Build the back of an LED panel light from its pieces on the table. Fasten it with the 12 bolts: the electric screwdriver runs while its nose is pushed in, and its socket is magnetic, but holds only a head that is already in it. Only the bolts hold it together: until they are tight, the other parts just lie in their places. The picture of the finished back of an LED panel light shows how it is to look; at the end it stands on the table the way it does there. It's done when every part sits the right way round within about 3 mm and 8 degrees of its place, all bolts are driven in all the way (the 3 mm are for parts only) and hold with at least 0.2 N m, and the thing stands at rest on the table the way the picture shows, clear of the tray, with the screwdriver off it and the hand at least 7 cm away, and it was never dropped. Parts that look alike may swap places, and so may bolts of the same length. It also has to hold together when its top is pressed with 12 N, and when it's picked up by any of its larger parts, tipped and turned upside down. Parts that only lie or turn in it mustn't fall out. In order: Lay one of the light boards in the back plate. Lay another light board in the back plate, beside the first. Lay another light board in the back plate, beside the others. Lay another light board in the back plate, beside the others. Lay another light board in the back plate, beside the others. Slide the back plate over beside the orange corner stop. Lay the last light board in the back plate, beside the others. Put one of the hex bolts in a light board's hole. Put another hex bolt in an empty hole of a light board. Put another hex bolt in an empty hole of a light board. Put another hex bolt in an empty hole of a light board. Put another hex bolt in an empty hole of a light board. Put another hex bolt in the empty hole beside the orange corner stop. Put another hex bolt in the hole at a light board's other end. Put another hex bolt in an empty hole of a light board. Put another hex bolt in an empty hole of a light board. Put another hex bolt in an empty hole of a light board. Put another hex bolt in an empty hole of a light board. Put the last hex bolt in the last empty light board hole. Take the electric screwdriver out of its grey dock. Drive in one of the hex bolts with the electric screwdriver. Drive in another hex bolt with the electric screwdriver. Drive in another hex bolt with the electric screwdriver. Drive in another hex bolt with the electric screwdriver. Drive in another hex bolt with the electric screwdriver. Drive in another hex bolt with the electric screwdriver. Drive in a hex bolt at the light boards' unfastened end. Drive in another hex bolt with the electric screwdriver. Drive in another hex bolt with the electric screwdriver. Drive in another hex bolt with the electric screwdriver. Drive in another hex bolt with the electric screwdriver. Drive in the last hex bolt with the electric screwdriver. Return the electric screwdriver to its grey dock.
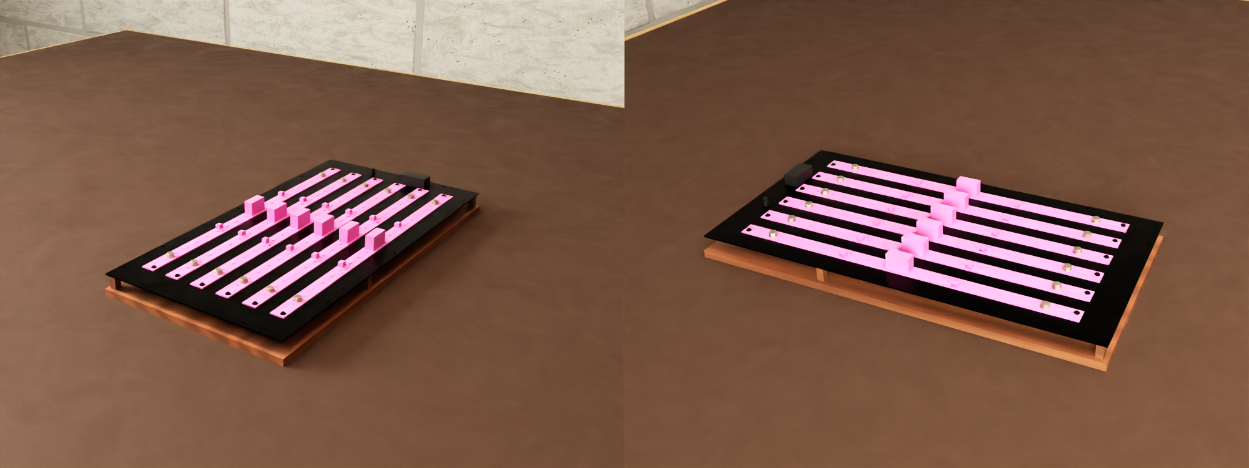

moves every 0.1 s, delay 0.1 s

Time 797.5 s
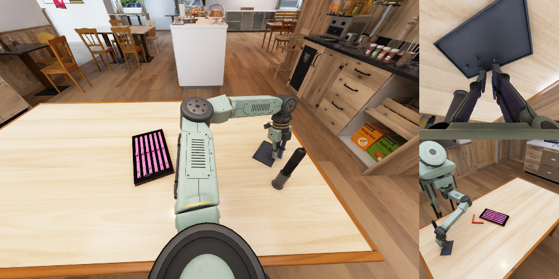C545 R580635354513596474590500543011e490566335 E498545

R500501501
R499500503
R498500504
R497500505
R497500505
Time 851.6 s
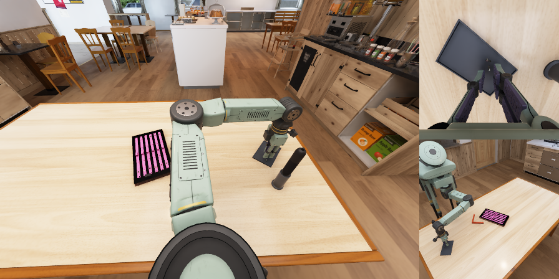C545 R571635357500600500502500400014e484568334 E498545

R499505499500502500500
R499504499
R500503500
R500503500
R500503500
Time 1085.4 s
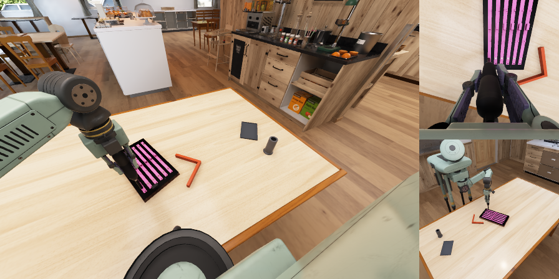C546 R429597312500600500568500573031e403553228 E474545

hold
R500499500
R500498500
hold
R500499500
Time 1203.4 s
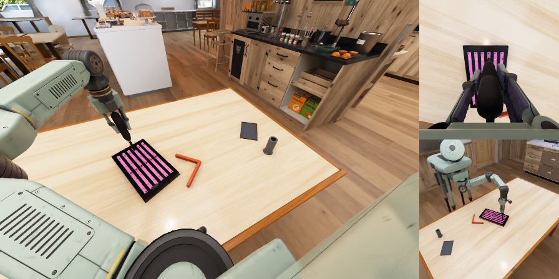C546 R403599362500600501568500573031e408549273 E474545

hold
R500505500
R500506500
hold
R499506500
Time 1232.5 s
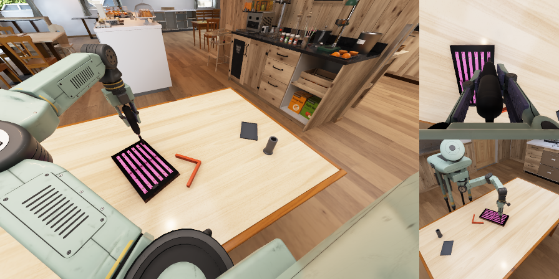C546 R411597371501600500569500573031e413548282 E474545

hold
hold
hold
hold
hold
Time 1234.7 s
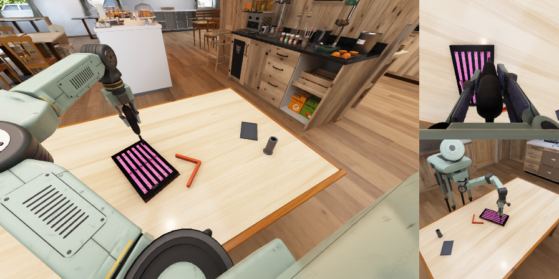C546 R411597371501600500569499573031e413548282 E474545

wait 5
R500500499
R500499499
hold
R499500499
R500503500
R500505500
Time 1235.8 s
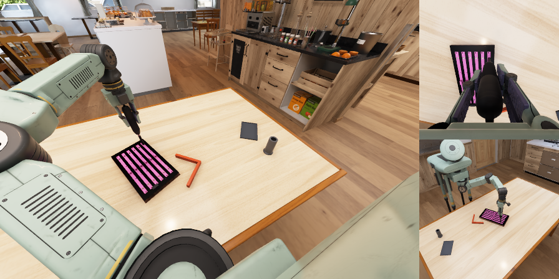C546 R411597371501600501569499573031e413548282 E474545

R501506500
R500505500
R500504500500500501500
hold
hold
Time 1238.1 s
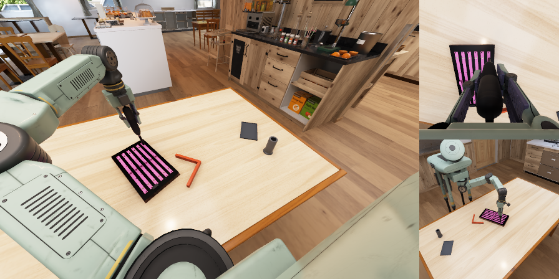C546 R411598371501600500568499573031e412549282 E474545

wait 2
R499502500
R499499500
R500496499
R503495498
R506494495
R508495494
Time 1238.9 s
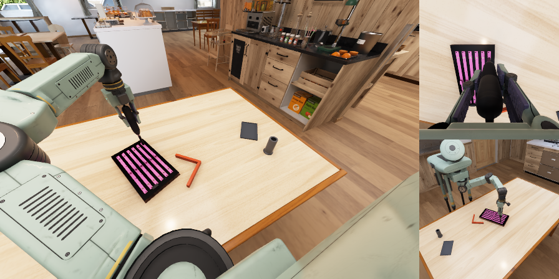C546 R411597370500600500568500573031e413548281 E474545

R505497495
hold
hold
hold
hold
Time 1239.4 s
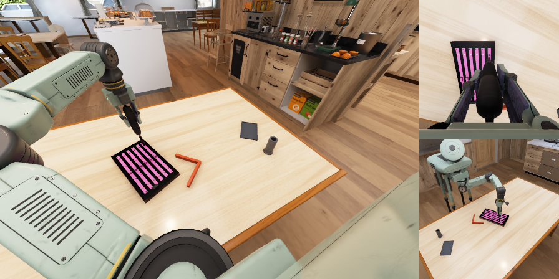C546 R414596368500600500569500573031e412546279 E474545

hold
hold
hold
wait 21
R500499501
R499499502
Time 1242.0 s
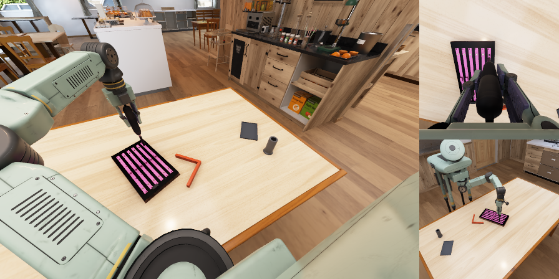C546 R413596369500600500569500573031e412546279 E474545

R498500503
R497500504
R497500504
R497500503
hold
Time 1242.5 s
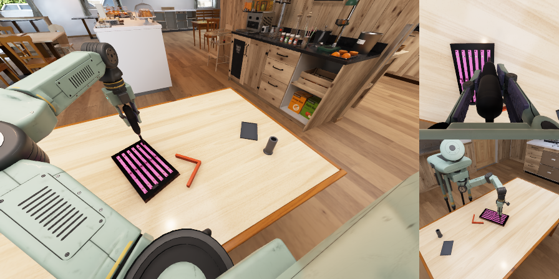C546 R412596371500600500569500573031e413547281 E474545

R499499501
hold
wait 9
R501500500
R501501500
hold
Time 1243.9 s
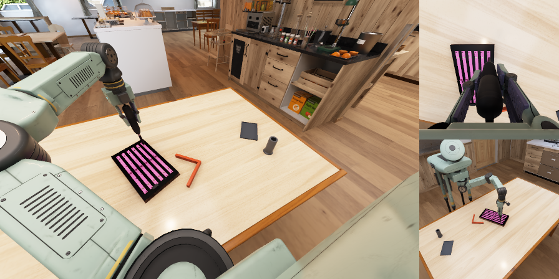C546 R412597371500600500569500573031e413548282 E474545

R500501500
hold
hold
hold
hold
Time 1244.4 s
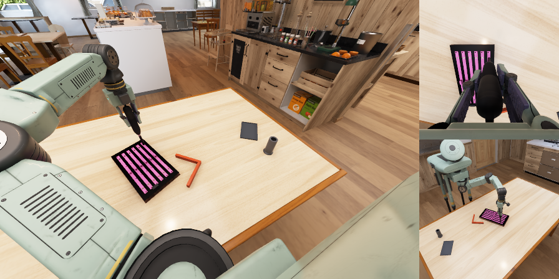C546 R412597371499600500569500573031e413548282 E474545

hold
hold
hold
hold
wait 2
R500500500
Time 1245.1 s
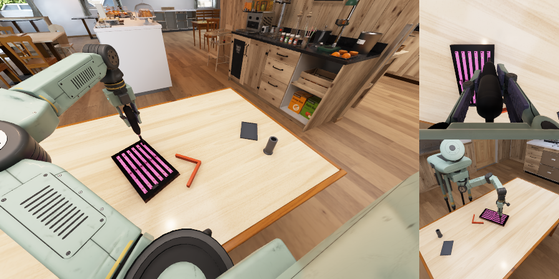C546 R412597371499600500569500573031e413548282 E474545

hold
hold
hold
hold
hold
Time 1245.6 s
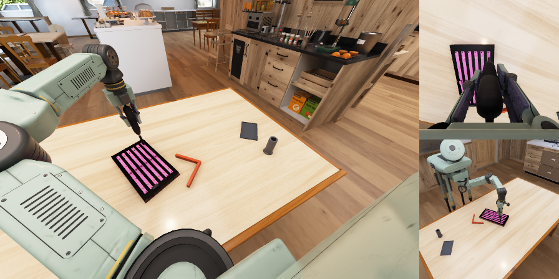C546 R412597371500600500569500573031e413548282 E474545

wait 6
R500499500
hold
R499498500
hold
R499498500
R499499500
R499499500
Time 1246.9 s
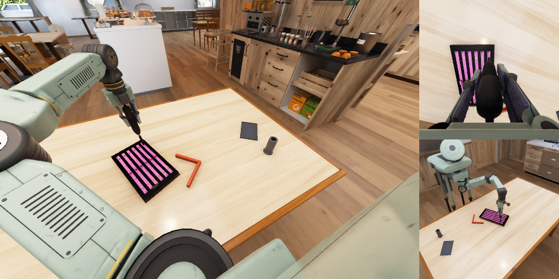C546 R411597371500600500569500573031e413548282 E474545

R499499500
R499499501
hold
R499499500
hold
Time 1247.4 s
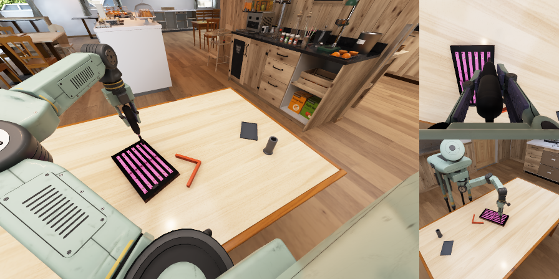C546 R411597371500600500569500573031e413548282 E474545

hold
hold
R502499499
hold
hold
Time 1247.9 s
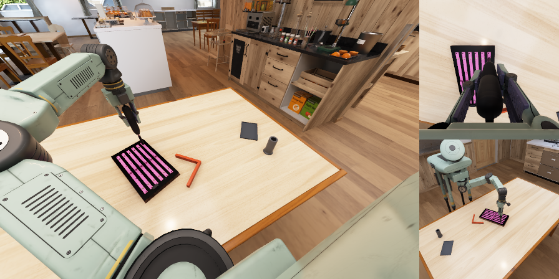C546 R411597371500600500568500573031e413548282 E474545

hold
hold
hold
hold
hold
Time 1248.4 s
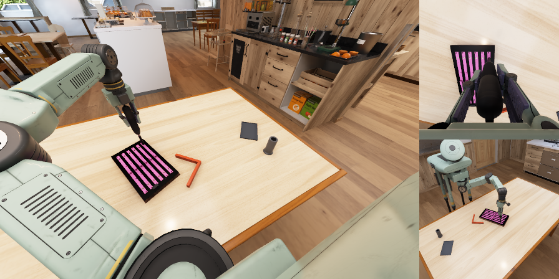C546 R411597371500600500569500573031e413548282 E474545

hold
hold
hold
hold
hold
R500500500
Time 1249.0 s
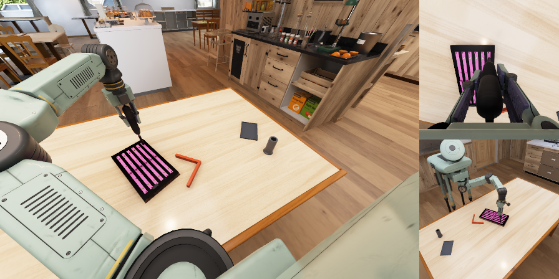C546 R411597371500600500569500573031e413548282 E474545

R500501500
hold
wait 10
R500498500
hold
R500500499
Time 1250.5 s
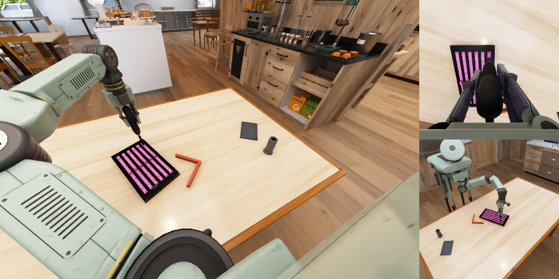C546 R411598371500600500569500573031e413548282 E474545

R500501499
R500504500
R500507500
R499507500
hold
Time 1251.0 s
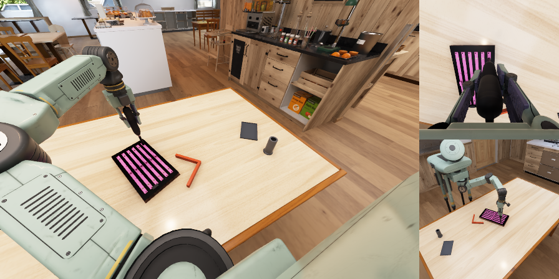C546 R411599371500600501569500573031e412548282 E474545

R499505500
R500506500
hold
hold
hold
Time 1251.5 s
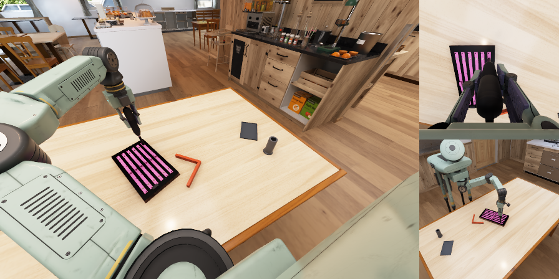C546 R411599371500600501569500573031e412549281 E474545

R500506499
hold
R500506500
hold
hold
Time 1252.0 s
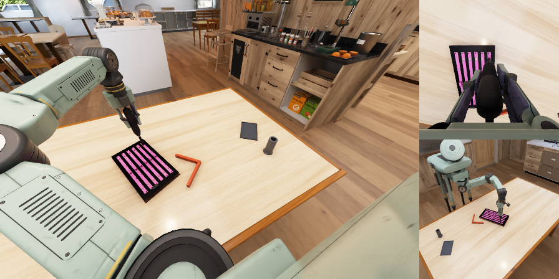C546 R411599371500600501569500573031e412549281 E474545

hold
R500506501
hold
hold
R499506500
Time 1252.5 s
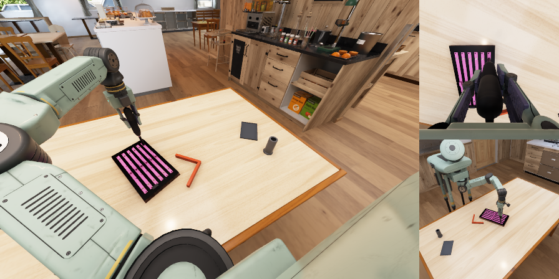C546 R411599371499600500569500573031e412549282 E474545

hold
R500506500
hold
hold
hold
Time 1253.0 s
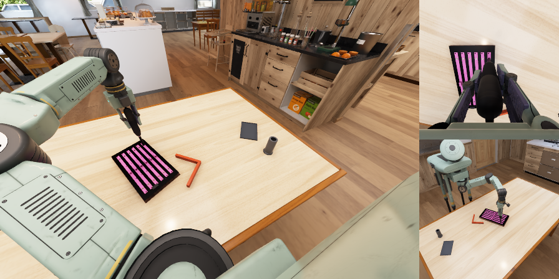C546 R411599371500600501568500573031e412549281 E474545

hold
hold
hold
hold
hold
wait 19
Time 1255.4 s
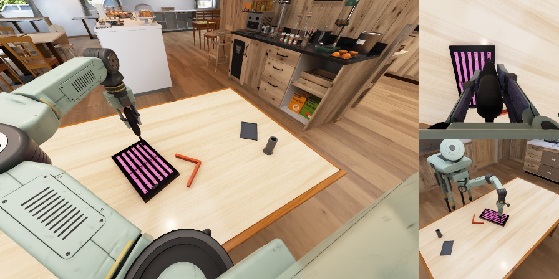C546 R411599371500600501569500573031e412549282 E474545

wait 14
R500504500
R500502500
R500500501
R502499501500500501500
R509499500500501506500
R517500499500501511500e502495499
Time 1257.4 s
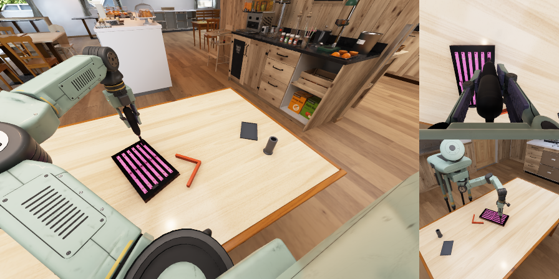C546 R411598371499600500568500573031e413548282 E474545

R523501499500501516500e503497502
R525503499500500517500e504499506
R526504499501500518500e506499510
R524504499501499516500
R519502500500499511500
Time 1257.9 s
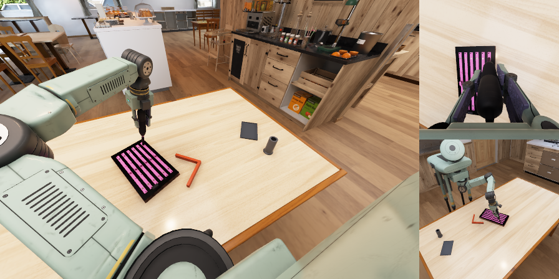C546 R424600370465594502565522572031e416545285 E474545

R513499499500499507500
R508498499501500504500
R504496500
R501497500500500500500
hold
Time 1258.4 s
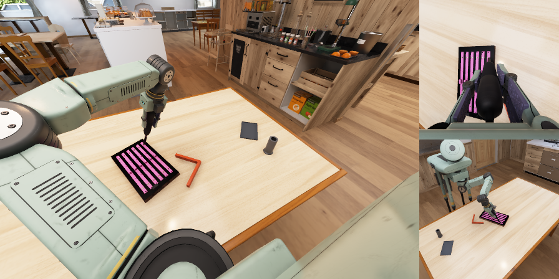C546 R429600370457590503562528573031e418543286 E474545

hold
R500499500500500501500
hold
hold
hold
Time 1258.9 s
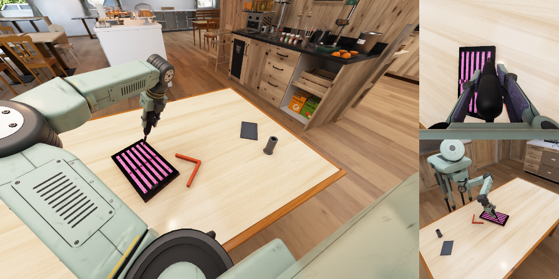C546 R429600370456590502562528573031e419542287 E474545

R500496500
R501491500e498504501
R505485499e497508503
R511481498500500499500
R521479499500500498500
R531479499499501497500
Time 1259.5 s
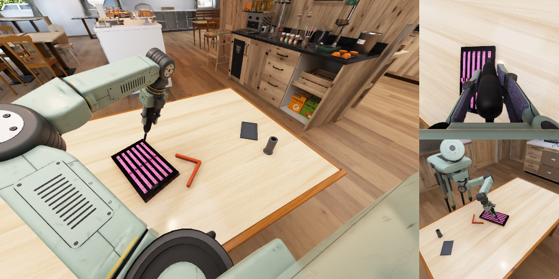C546 R432593370457590503562527573031e419543288 E474545

R537483499499501497500
R539486499500501497500
R541485499500500496500
R541483498499500496500
R542483498499501496500
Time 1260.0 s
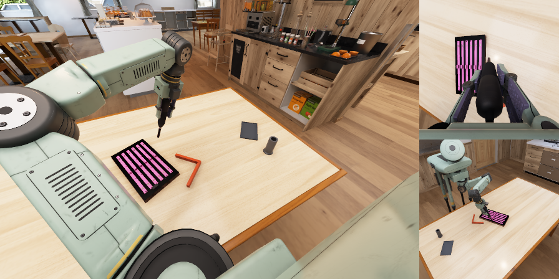C546 R453585369463593502565524572031e427538294 E474545

R542486498500501497500
R542487497500501497500
R543486497500501496500
R542487498500500496500e518498515
R544488499500500496500
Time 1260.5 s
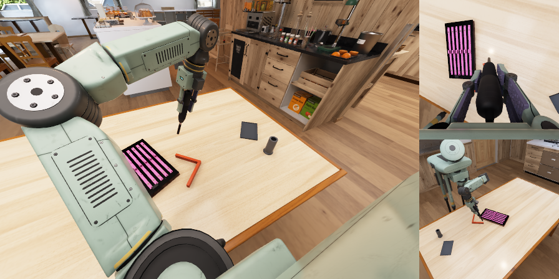C546 R476577368470595503568520571031e436535301 E474545

R543491499499501496500
R542491498500501496500
R539492497500500496500
R541493497500500496500
R542495499500501496500
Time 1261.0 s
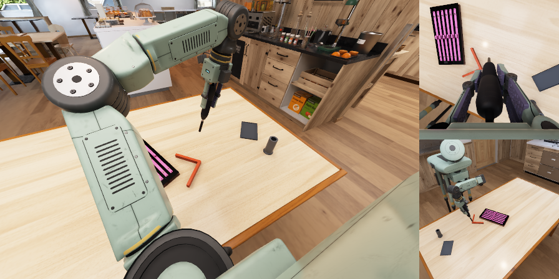C546 R499572366477597502569515571031e448534309 E474545

R543496500500501496500
R543496499500500496500
R543497498500500496500
R542499497500500496500
R540502497500500496500
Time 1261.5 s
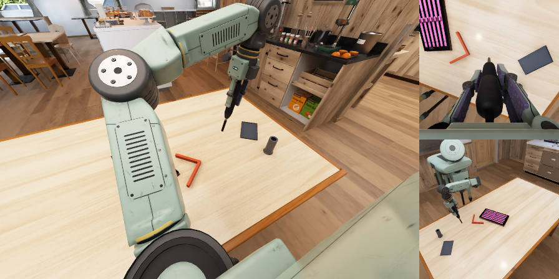C546 R522571366484599501571511570031e462533315 E474545

R541504497500501495500
R542505498500501495500
R543504497500500496500
R543503496500500496500
R542503497500500496500
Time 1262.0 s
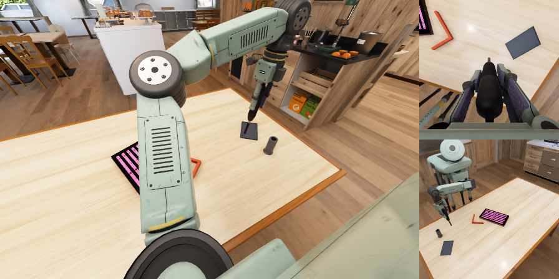C546 R544573364491600501572506570031e476536320 E474545

R541504498500500496500
R541506499500500496500
R539507500500500496500
R532505499500500496500
R522503499
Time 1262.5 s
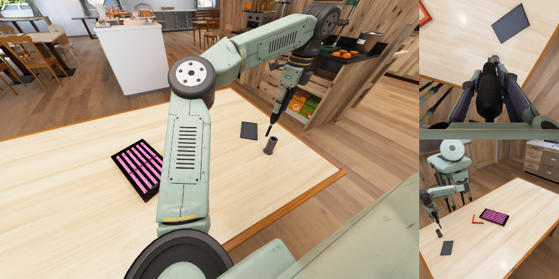C546 R566577363498600500572501569031e491539323 E474545

R513501499
hold
R500498500501500499500
hold
hold
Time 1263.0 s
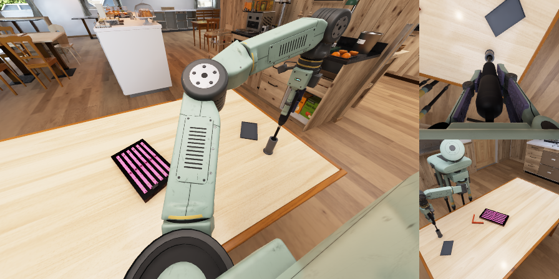C546 R570577363500600501572499570031e493539323 E474545

hold
hold
R500499500
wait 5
R500500500
R500502500
R500506501
R500512501
